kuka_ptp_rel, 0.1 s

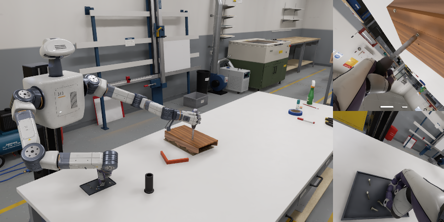R joints 56 26 -64 72 97 -102 -99, 483 -128 -3, -9 -4 -100, -80 60 5, 0, tips 17 41 105, 19 54 106, 7 44 64, -10 43 57, -21 42 52. L joints 51 50 -52 83 -12 -69 -14, 688 530 190, 17 98 -9, -96 18 20, 0, tips 35 -64 103, 20 -39 66, 5 -37 67, -9 -31 65, -22 -29 63. Torso joints 631. Base. Camera 1391 -1005 815, -50 80 -33, 85 53 3

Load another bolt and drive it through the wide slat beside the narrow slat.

R: PTP_REL {A1 0.05, A2 0.15, A3 0.11, A4 0.54, A5 0.15, A6 -0.10, A7 0.44}
R: SET_index({index_x 0.5, index_y 1.0, index_z 1.1})
L: PTP_REL {A1 0.20, A2 0.09, A3 0.12, A4 0.24, A5 0.25, A6 -0.19, A7 -0.35}
L: SET_little({little_x 0.9, little_y -0.9, little_z -0.1})
